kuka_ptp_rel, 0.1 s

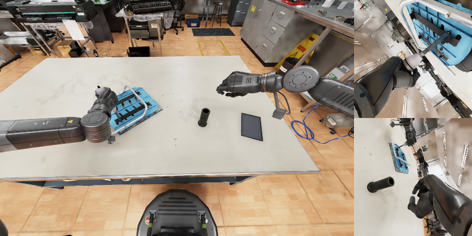R joints 97 68 -87 110 114 -34 -61, 529 -191 933, 52 20 -83, 9 95 29, 0, tips 18 36 106, 18 58 108, 6 43 74, -10 40 66, -21 39 59. L joints 100 63 -113 132 -4 -87 14, 522 343 918, 55 83 -12, -82 56 14, 0, tips 36 -63 103, 20 -36 70, 5 -34 70, -9 -31 65, -22 -29 64. Torso joints 194. Base. Camera 146 1 1269, 60 1 -80, 1 -100 0

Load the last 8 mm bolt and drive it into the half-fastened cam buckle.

; hold
